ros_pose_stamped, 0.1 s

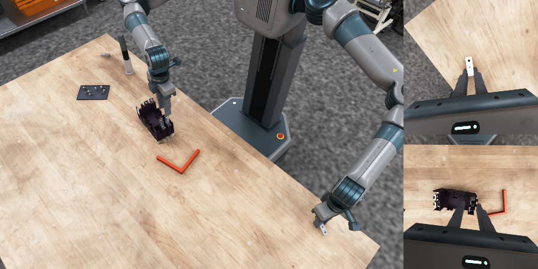R 628 -13 164, 1 1 -100, 14 99 1, 36. L 501 689 19, 0 0 -100, 93 -37 0, 17. Base. Camera 1073 666 1083, -41 -42 -81, -72 69 0
right_pose: {position: {x: 0.6279, y: -0.0127, z: 0.1641}, orientation: {x: 0.070, y: 0.998, z: 0.004, w: 0.005}}
right_gripper: {position: 0.0361}
left_pose: {position: {x: 0.5014, y: 0.6889, z: 0.0188}, orientation: {x: 0.826, y: 0.563, z: 0.000, w: 0.001}}
left_gripper: {position: 0.0174}
base: {forward: 0.0000, left: 0.0000, turn_left: 0.000}

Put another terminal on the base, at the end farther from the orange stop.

right_pose: {position: {x: 0.6209, y: -0.0182, z: 0.1789}, orientation: {x: 0.087, y: 0.993, z: 0.073, w: 0.017}}
left_pose: {position: {x: 0.5019, y: 0.6851, z: 0.0500}, orientation: {x: 0.821, y: 0.571, z: -0.005, w: 0.002}}
left_gripper: {position: 0.0084}
base: {forward: -0.0001, left: 0.0002, turn_left: 0.000}
